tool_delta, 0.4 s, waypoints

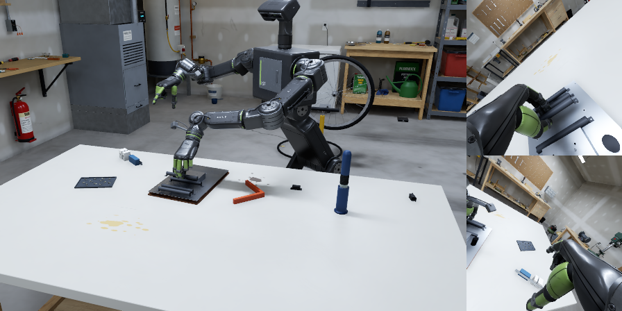R -314 458 1832, -23 94 -26, -63 -34 -70, 72, tips 15 -12 123, 15 106 123, 6 43 75, -10 40 66, -21 39 59. L -198 644 1460, -5 100 -8, 38 9 92, 9, tips 15 -33 124, 24 -57 125, 5 -57 125, -10 -43 56, -22 -42 51. Base. Camera 1476, 0 36 93, 100 0 0

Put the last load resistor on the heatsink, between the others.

R500500500500500499501t500500500i500501499m500500500r500500500l500500499 L501501525500504501491t500485495i499506498m500508497r500500500l500500501 B500500500
